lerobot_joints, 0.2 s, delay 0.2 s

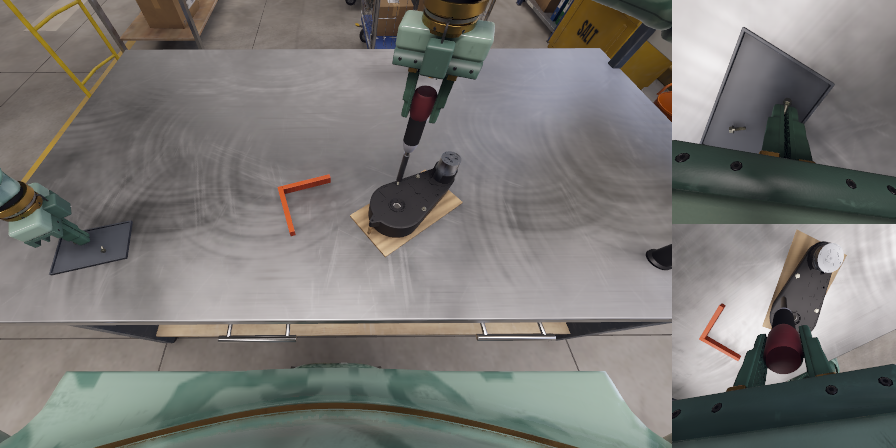R joints 109 30 -88 90 -123 119 41, 532 -136 1011, -1 0 -100, -34 -94 1, 34. L joints 90 80 -108 83 112 -73 -35, 423 557 776, 1 -1 -100, 85 53 0, 3. Torso joints 266. Base. Head 0 60. Camera 163 0 1284, 50 0 -87, 0 -100 0
{"right_j1.pos": 108.9, "right_j2.pos": 29.8, "right_j3.pos": -88.2, "right_j4.pos": 90.2, "right_j5.pos": -122.8, "right_j6.pos": 118.6, "right_j7.pos": 40.7, "right_grip.pos": 31, "left_j1.pos": 90.1, "left_j2.pos": 79.9, "left_j3.pos": -108.1, "left_j4.pos": 83.4, "left_j5.pos": 111.8, "left_j6.pos": -72.6, "left_j7.pos": -35.2, "left_grip.pos": 3, "t1.pos": 266.4, "forward.pos": 0.0, "left.pos": 0.0, "turn_left.pos": 0.0, "pan.pos": 0.0, "tilt.pos": 59.9}

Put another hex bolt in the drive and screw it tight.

{"right_j1.pos": 108.5, "right_j2.pos": 30.2, "right_j3.pos": -88.0, "right_j4.pos": 90.8, "right_j5.pos": -122.8, "right_j6.pos": 118.3, "right_j7.pos": 41.0, "right_grip.pos": 22, "left_j1.pos": 90.2, "left_j2.pos": 79.9, "left_j3.pos": -108.1, "left_j4.pos": 83.4, "left_j5.pos": 111.9, "left_j6.pos": -72.7, "left_j7.pos": -35.2, "left_grip.pos": 0, "t1.pos": 266.3, "forward.pos": 0.0, "left.pos": 0.1, "turn_left.pos": 0.0, "pan.pos": -0.2, "tilt.pos": 59.8}
